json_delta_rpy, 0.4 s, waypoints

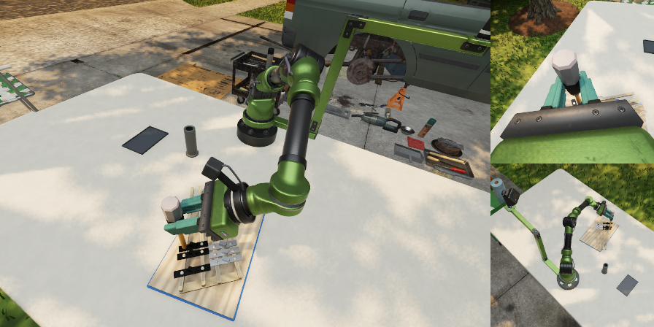R 568 79 187, 37 -79 -49, -88 -47 10, 29. Camera 721 275 562, -66 -29 -69, -47 88 8

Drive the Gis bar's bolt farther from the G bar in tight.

{"arm": {"position": {"x": 0.1, "y": 0.0, "z": -5.6}, "rotation": {"roll": -0.1, "pitch": 0.0, "yaw": 0.0}, "grip": 0.00}}
